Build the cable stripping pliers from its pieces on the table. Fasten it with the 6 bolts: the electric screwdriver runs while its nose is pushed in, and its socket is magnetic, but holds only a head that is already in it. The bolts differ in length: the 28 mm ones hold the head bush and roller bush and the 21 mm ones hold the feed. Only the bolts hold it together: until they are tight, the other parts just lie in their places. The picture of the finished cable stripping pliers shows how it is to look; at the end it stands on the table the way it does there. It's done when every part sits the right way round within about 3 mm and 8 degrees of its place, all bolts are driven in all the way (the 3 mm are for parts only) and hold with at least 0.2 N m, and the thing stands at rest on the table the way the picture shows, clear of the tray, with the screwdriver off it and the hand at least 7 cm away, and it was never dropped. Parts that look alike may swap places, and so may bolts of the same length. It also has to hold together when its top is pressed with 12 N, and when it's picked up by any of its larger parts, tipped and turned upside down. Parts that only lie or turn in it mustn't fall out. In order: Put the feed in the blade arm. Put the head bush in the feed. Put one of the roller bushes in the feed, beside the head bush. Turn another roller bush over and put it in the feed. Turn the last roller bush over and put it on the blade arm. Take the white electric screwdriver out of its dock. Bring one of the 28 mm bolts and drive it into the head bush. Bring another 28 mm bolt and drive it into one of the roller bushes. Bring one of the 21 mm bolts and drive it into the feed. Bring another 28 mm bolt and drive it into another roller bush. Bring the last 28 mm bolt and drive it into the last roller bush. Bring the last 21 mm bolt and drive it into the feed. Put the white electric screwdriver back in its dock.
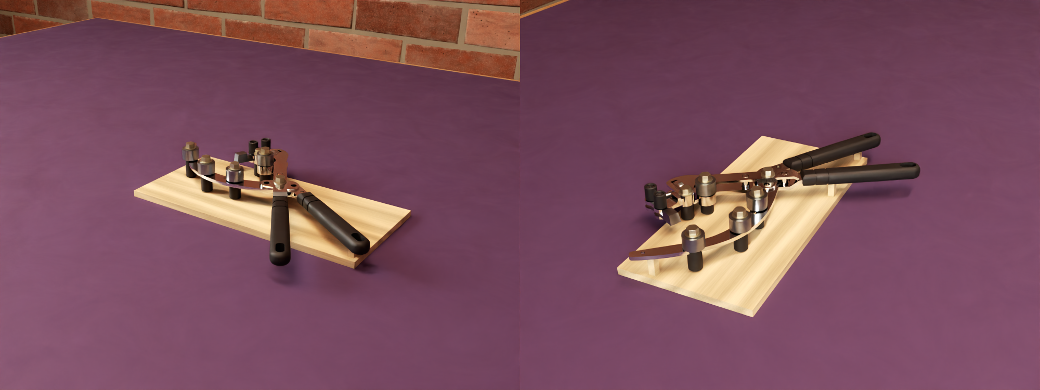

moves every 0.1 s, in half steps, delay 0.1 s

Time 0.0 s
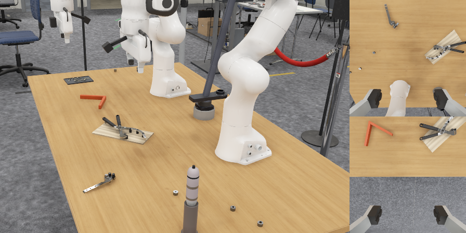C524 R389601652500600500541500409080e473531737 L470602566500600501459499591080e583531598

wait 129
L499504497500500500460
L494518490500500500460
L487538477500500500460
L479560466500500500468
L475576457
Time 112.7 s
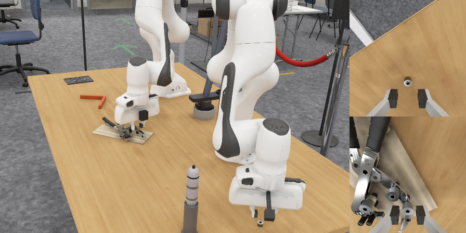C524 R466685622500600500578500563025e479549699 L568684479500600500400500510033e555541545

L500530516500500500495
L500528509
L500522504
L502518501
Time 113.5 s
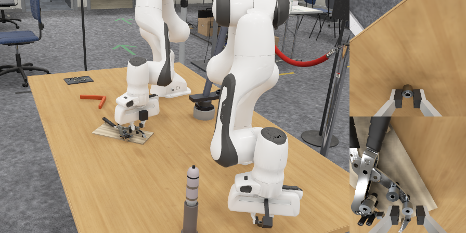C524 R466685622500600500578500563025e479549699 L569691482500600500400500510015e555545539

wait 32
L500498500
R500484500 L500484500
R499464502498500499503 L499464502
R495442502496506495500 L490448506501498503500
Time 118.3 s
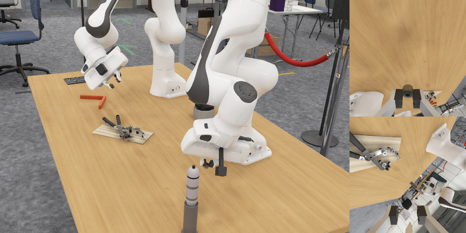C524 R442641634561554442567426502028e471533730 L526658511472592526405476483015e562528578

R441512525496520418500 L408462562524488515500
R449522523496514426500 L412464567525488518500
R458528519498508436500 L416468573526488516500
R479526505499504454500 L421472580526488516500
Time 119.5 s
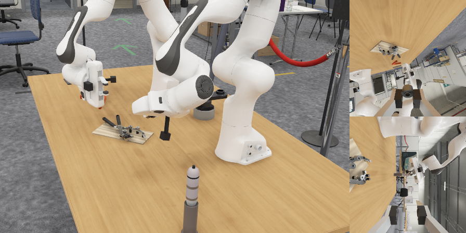C524 R434647635572501431500400499028e444549722 L479642563440556557422472444015e569528592

L436498595527492512500
L439500594528492511500
L437500593530494511500
L438502596530494511500
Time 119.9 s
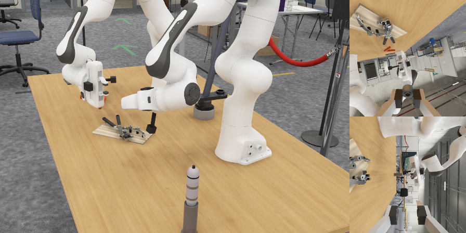C524 R434647635572501431500400499028e444549722 L466641583433539563427479435015e563528590

L439506597530496511500
L439508597529496509500
L444514597529496509500
L447516599529496509500
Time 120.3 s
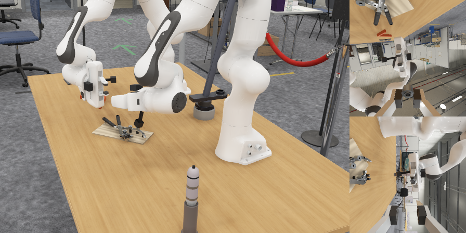C524 R434647635572501431500400499028e444549722 L454642603429521568430489430015e550529587

L450518598528498511500
L452518590525498509500
L454516578520498506500
L462510559512500504500
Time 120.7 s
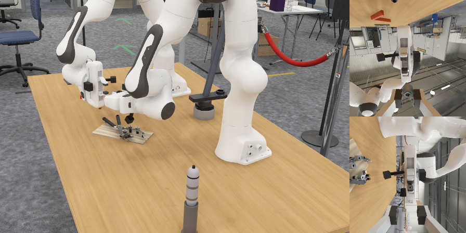C524 R434647635572501431500400499028e444549722 L444645623428504569431498428015e532534585

L469506538
L479502518
hold
L499502502501498498500
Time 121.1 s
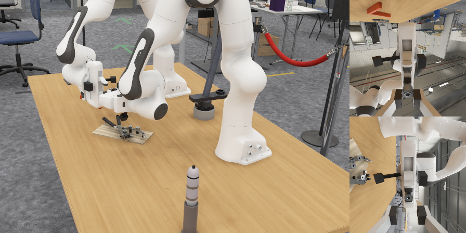C524 R434647635572501431500400499028e444549722 L438646630428500569431500428015e525537586

hold
hold
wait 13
R500500500500500500503
R506498494
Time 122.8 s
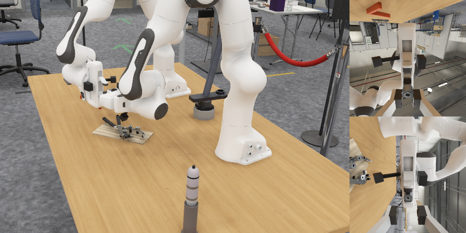C524 R434647635572501431500400499028e444549722 L438646630427500569431500427015e524537586

R516498483498502499497
R523498478
R519500481
R514498487
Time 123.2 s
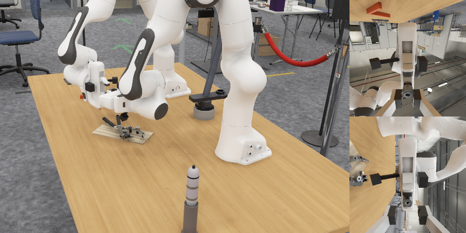C524 R436647632571500430499400500030e444549721 L438646630427500569431500427015e524537586

R509500491
R506500494
R501500498500500500474
hold
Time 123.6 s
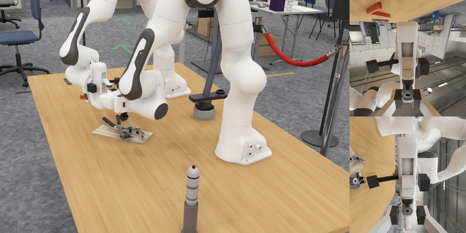C524 R438646630571500430499400500026e445549720 L438646630427500569431500427015e524537586

hold
hold
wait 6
Re493500510
hold
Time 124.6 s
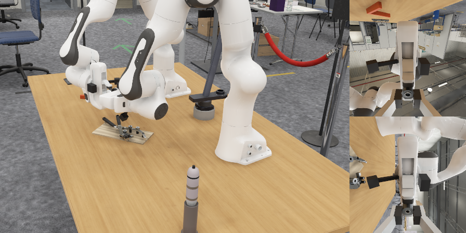C524 R438646630571500430500400500015e445549720 L438646630427500569431500427015e524537586

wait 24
L500500500500500500514
L500500500500500500513
hold
R500500500
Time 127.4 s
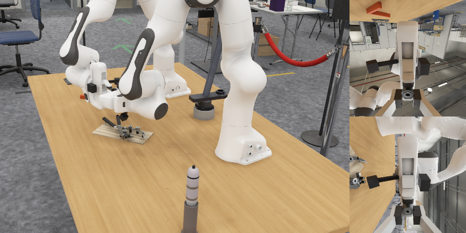C524 R438646630571500430500400500015e444549721 L438646630427500569431500427018e525537586

L500500500
hold
hold
R491500509 L510500490
R478500520 L524500476500500500528
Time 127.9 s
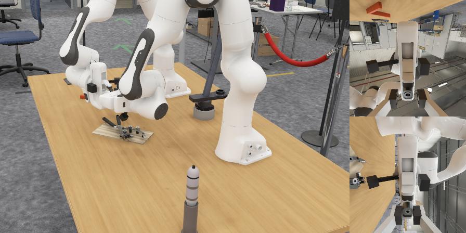C524 R438646630571500430499400500015e444549721 L439646630427500569431500427028e524537586

R473504524501500507500 L535500460496500500500
R483508518503500515500 L539496448491500500500
R504514505507498526500 L541494431481502497500
R526522493511498540500 L544490417471502496500
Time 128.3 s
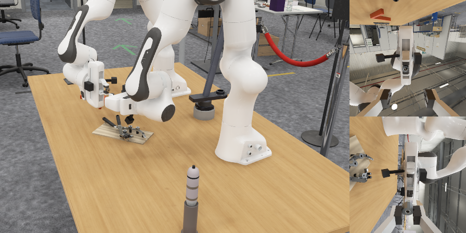C524 R434648634571506430507400498015e444548723 L446646621427504568432497427055e529535585

R547530480515494558500 L546488405464504495500
R559536470517490570500 L546490400463504494500
R566540465520484577500 L547492398463506494500
R569542469524478578500 L547490398463506494500
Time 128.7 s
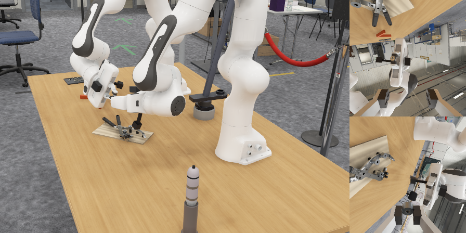C524 R444654630565542437547412490015e455542722 L455644601429523567429482432056e546529586

R569542469527474578500 L547490398461508493500
R566542469528470576500 L546490400461508493500
R562538469529468570500 L545490406465510493500
R560532468527470560500 L541492413468510492500
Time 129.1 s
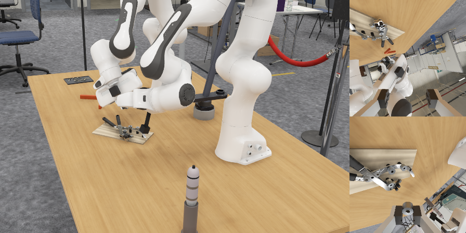C524 R457663623542582461587451490015e469539717 L465642580434543562425468443056e560528588

R559530470527470555500e565514455 L541492415468510492500
R557532474529468552500 L544490408468510492500
R552534475529468547500 L548488401466512491500e517502516
R537542481526474536500 L548488397464514490500
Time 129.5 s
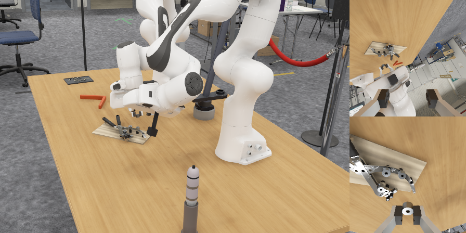C524 R468669617513598488599487505015e480542708 L474640561442559555419460457056e567528590

R527546487519482524500 L548488397465516488500
R514544496510492512500 L548488397465518488500
R504536500 L548490397466518487500
R500520500e508510489 L547490394466518487500
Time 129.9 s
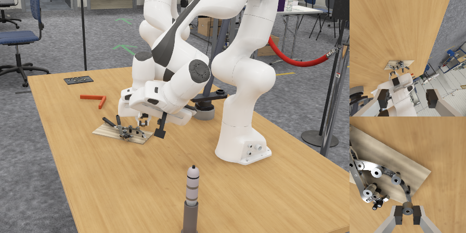C524 R473678615499600500599500515015e487548699 L484638540452576545412458478056e568528592

L550490393469520486500
L549488395469520486500
L551488396470520484500
L551488396470522484500
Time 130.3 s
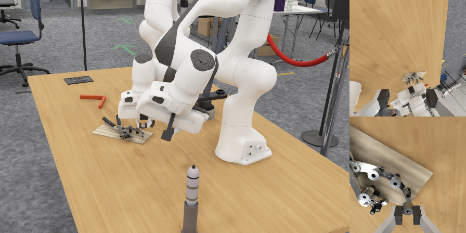C524 R472680615500600500599500515015e488549698 L494636518466588533407464500056e565528588

L551490396473522483500
L549488395473522483500
L549486395474522481500
L548486397474522481500
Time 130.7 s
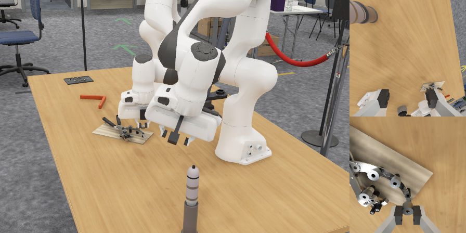C524 R473680615500600500599500515015e488549698 L505633497480596519405476521056e562528582

L549486399476522481500
L544488408478520482500
L537490422482518483500
L526492443486512488500
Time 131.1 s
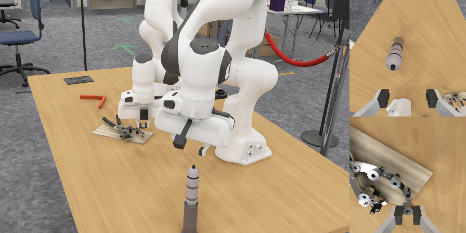C524 R473680615500600500599500515015e488549698 L514631477495600505408493538056e558529575

L515494463490508493500
L508496481
hold
hold
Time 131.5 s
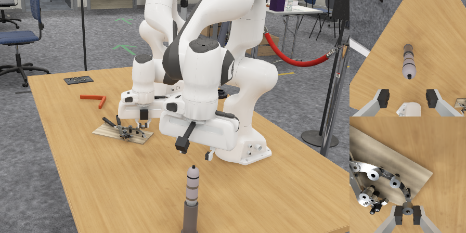C524 R473680615500600500599500515015e488549698 L517630470499600500410499543056e557530572

L498500499
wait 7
R502502501
R502512501
R501522503
